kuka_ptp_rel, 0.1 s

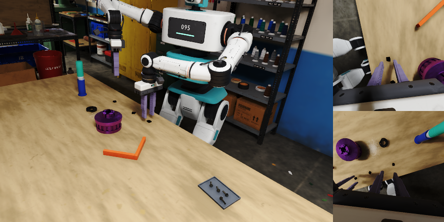R joints 128 62 -125 128 -77 79 98, 352 -260 939, 1 1 -100, -62 -78 -2, 35. L joints 72 11 -88 96 -108 90 166, 385 -20 799, -1 -1 -100, 99 -16 -1, 36. Torso joints 332. Base. Camera 1177 613 1337, -74 -50 -46, -58 81 6

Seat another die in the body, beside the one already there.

R: GRIP(30.2)
